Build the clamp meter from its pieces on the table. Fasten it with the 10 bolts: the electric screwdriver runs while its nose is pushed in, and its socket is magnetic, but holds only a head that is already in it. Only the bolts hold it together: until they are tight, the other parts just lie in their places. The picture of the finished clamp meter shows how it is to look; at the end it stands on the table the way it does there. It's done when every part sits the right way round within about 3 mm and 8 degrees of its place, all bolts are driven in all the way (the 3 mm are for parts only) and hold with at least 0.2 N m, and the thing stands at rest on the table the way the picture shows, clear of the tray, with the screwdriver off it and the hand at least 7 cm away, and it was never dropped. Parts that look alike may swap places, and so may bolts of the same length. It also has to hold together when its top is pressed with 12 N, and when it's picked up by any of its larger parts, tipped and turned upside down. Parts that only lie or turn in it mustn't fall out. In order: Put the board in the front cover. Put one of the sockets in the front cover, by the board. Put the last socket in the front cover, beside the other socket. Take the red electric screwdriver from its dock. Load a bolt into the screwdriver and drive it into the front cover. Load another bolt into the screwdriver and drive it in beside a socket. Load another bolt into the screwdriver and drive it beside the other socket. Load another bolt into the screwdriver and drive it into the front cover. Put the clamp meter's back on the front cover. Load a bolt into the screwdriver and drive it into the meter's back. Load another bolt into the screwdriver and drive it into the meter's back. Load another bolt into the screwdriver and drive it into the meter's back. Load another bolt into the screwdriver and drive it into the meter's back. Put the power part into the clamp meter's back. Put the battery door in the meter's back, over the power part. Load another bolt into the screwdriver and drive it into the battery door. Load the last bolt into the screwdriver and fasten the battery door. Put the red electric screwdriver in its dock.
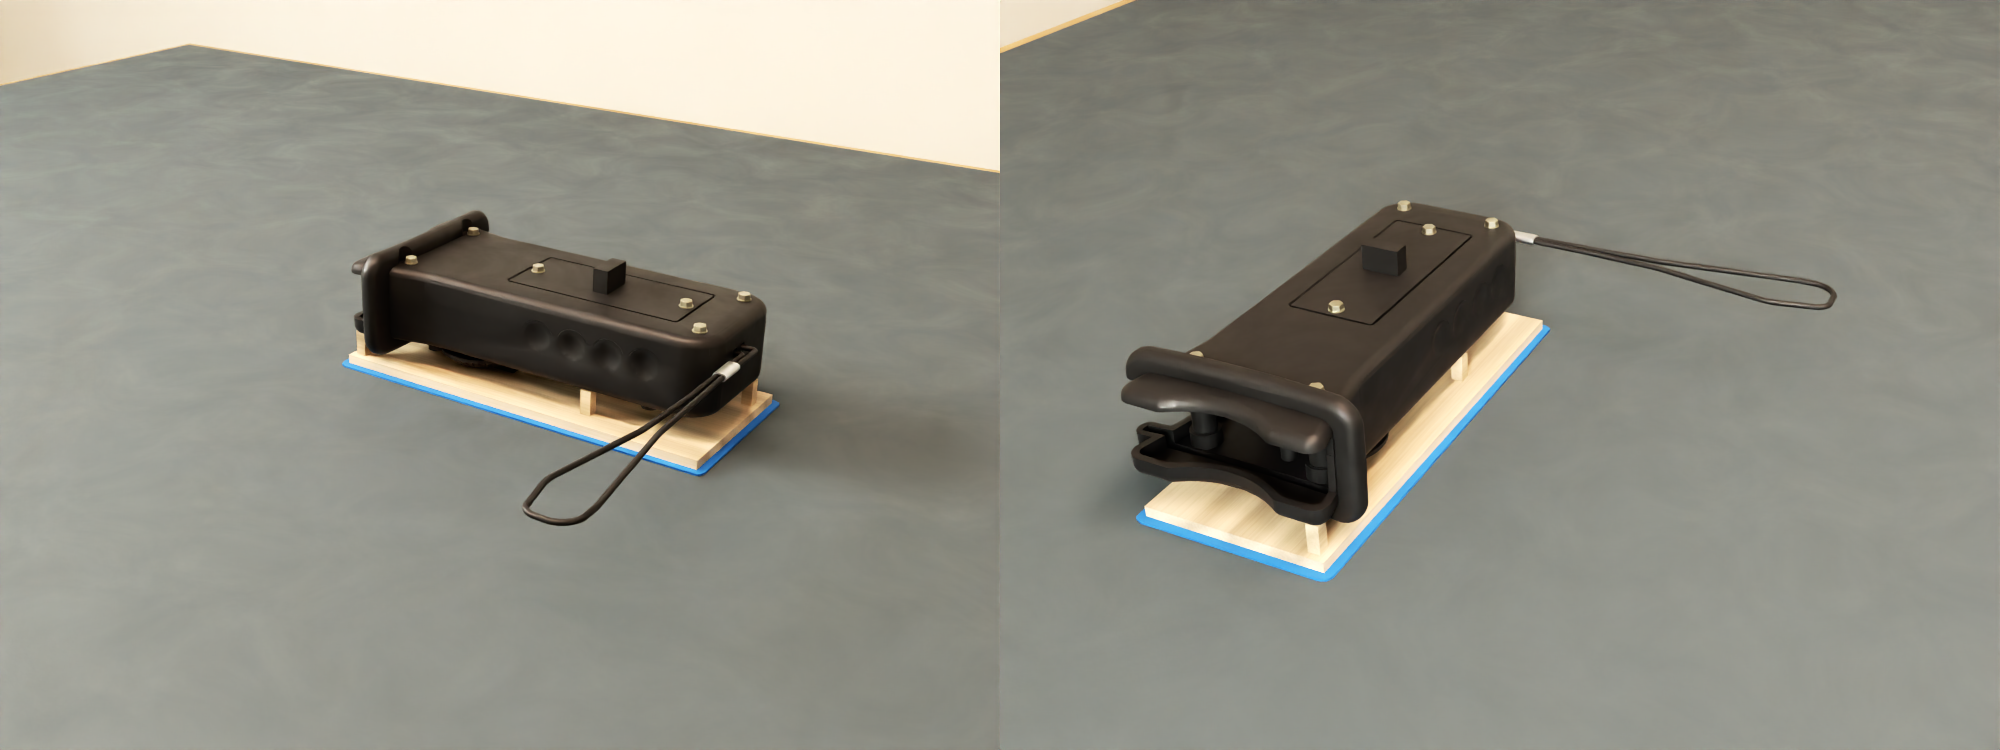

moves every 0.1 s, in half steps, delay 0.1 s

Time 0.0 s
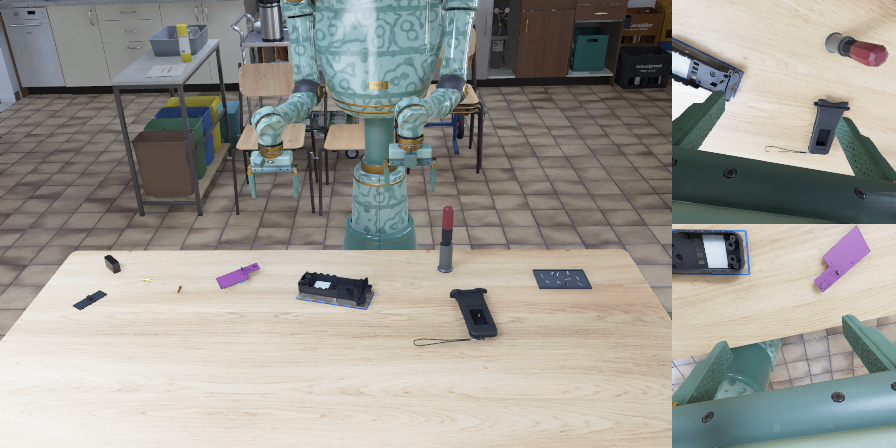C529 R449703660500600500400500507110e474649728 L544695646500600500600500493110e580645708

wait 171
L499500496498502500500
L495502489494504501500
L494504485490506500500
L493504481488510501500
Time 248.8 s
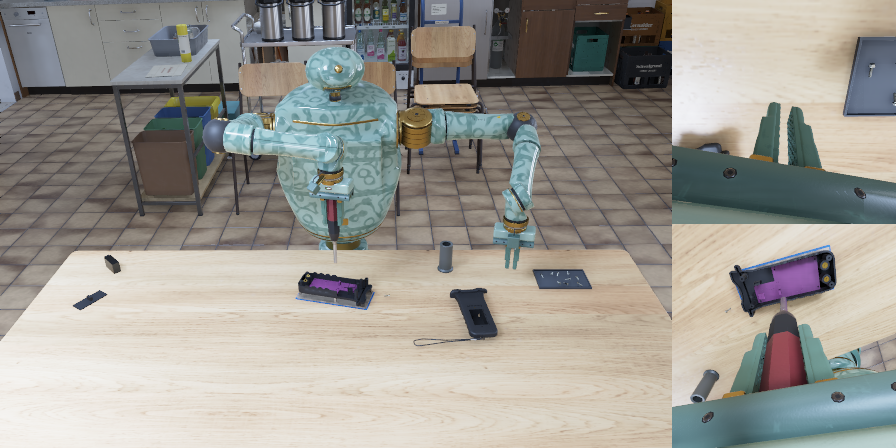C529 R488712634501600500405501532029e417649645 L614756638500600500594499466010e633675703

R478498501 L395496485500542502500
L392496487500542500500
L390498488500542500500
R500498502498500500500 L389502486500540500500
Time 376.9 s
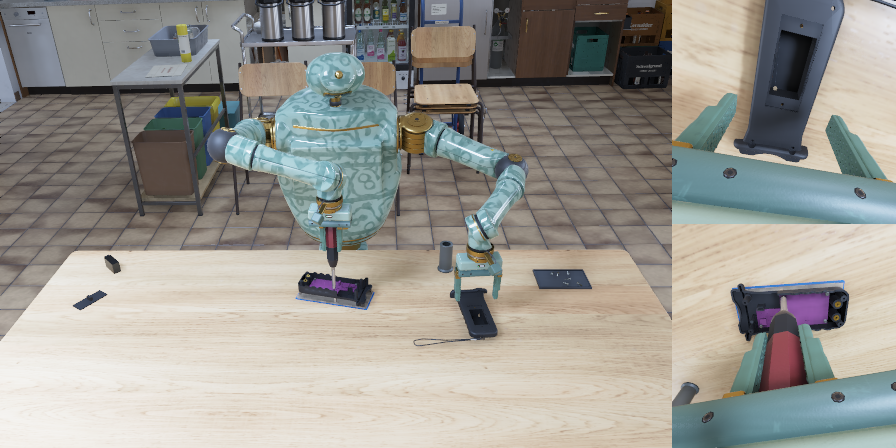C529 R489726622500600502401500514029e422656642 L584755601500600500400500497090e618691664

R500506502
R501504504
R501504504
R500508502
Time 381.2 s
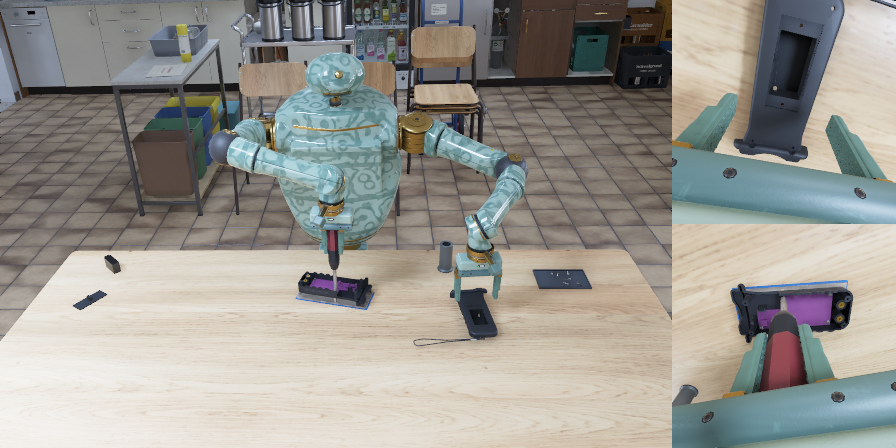C529 R490728623500600502401499514029e423656642 L584755601500600500400500497090e618691664

R499502502
R500502502
R502502501
R502502501
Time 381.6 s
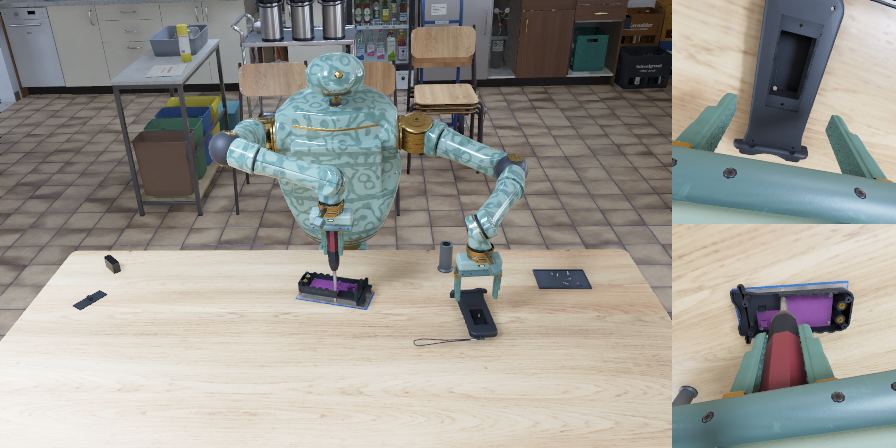C529 R490729622500600502401499514029e423657641 L584755601500600500400500497090e618691664

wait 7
R500502502
R500504502
hold
R500504502
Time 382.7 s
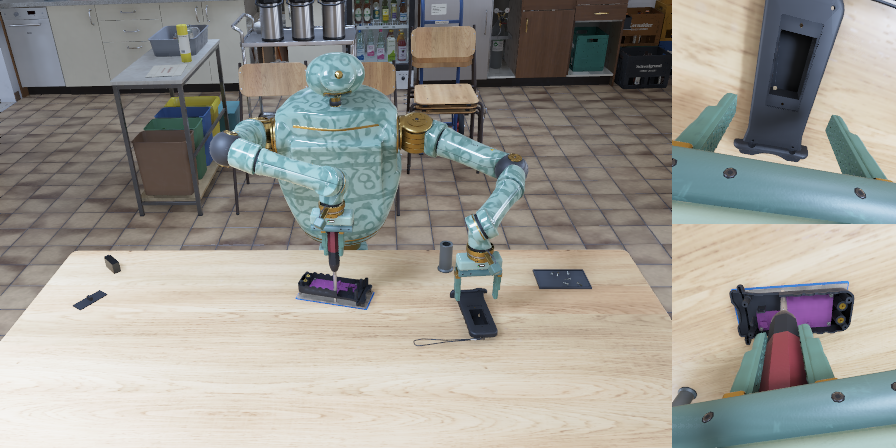C529 R490730623499600502401499514029e423657641 L584754601500600500400500497090e618691664

hold
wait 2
R500506502
hold
hold
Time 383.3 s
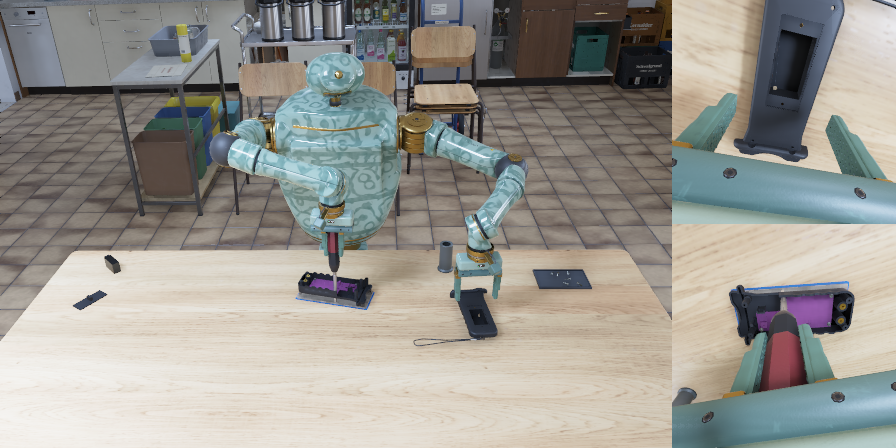C529 R490730623499600502401499514029e423657641 L584755601500600500400500497090e618691664

R500506502
hold
R500506502
R501506504
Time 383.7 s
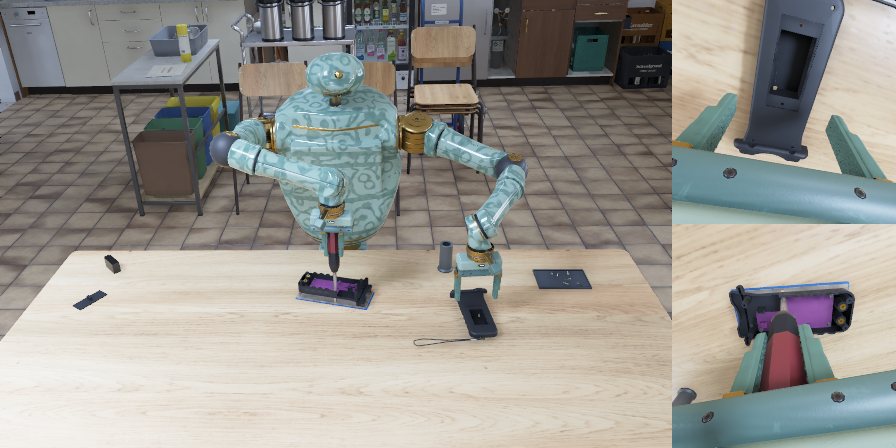C529 R490730622499600502401499514029e423658641 L584755601500600500400500497090e618691664

hold
R500508502
hold
hold
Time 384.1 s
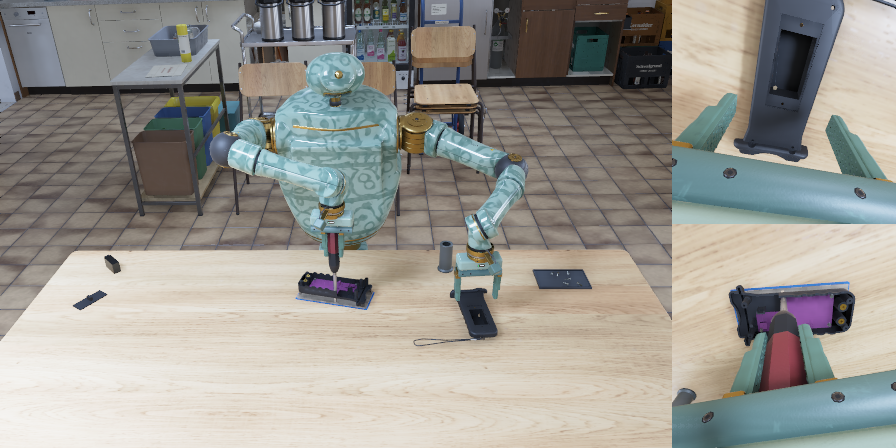C529 R490731623499600502401499515029e423658641 L584754601500600500400500497090e618691664

hold
hold
R500508502
hold
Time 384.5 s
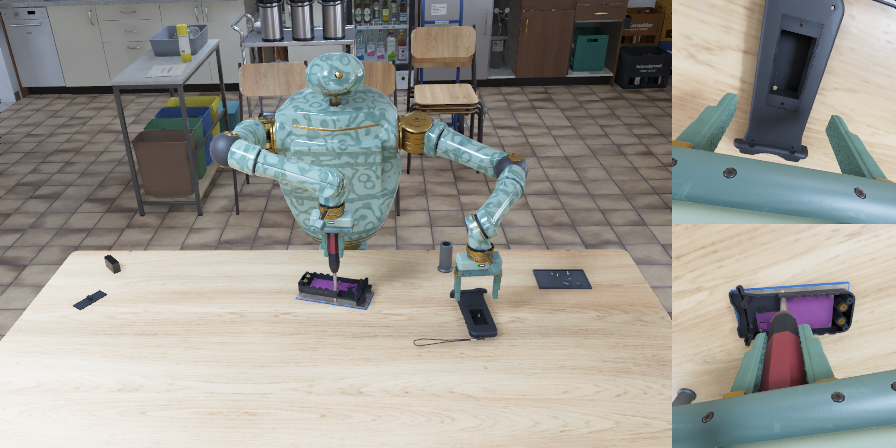C529 R490731623499600502401499515029e423658641 L584754601500600500400500497090e618691664

hold
hold
hold
R501508504
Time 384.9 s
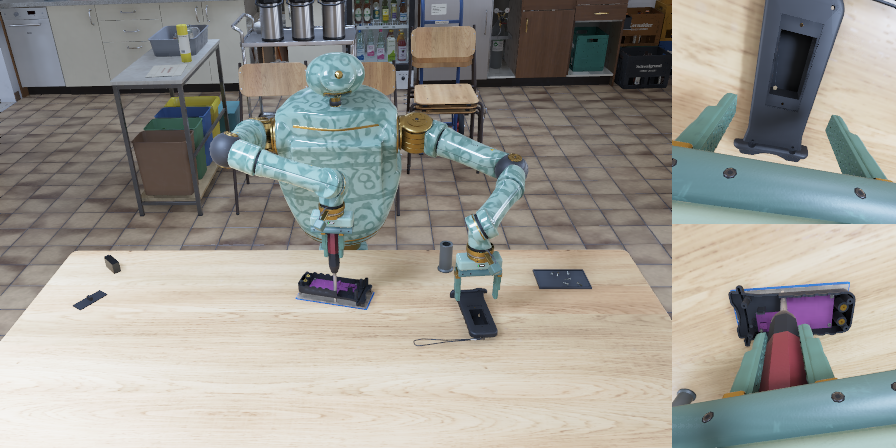C529 R490731622499600502401499515029e423658641 L584754601500600500400500497090e618691664

hold
hold
R500506502
hold
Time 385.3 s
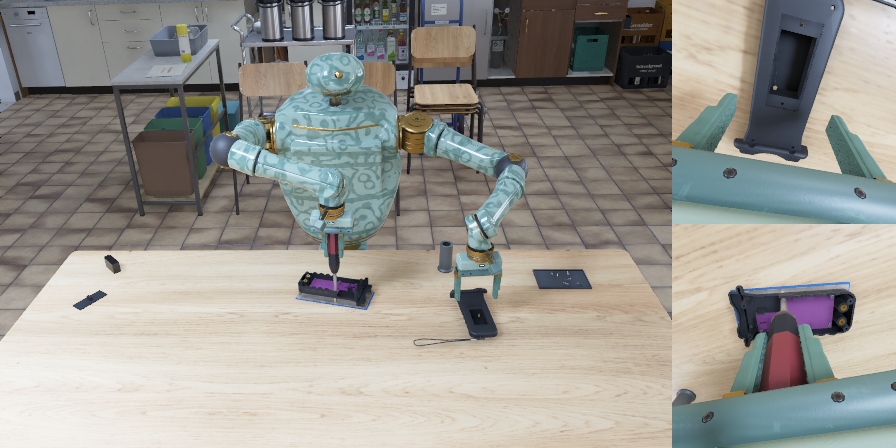C529 R490731623500600502401499515029e423658641 L584754601500600500400500497090e618691664

R500508502
hold
hold
hold
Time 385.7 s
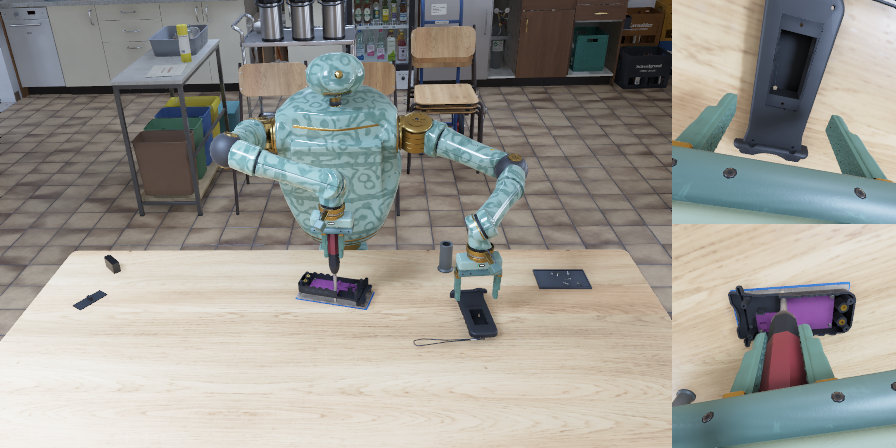C529 R490731623499600502401499515029e423658641 L584754601500600500400500497090e618691664

hold
R501508504
hold
hold
